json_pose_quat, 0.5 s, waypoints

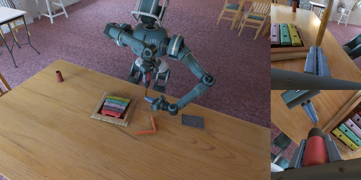R 373 136 1017, -2 -2 -100, 89 -46 -1, 35. L 375 146 854, -25 -96 -15, -97 25 0, 2. Base. Camera 1203 427 1718, -67 -30 -67, -43 90 3
{"right": {"position": [0.373, 0.136, 1.017], "rotation": [0.004, 0.853, 0.522, -0.011], "gripper": 0.035}, "left": {"position": [0.375, 0.146, 0.854], "rotation": [0.514, 0.465, -0.600, 0.399], "gripper": 0.002}, "base": [0.000, 0.000, 0.000]}

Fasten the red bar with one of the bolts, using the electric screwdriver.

{"right": {"position": [0.373, 0.136, 1.018], "rotation": [0.005, 0.808, 0.590, -0.009], "gripper": 0.000}, "left": {"gripper": 0.000}}
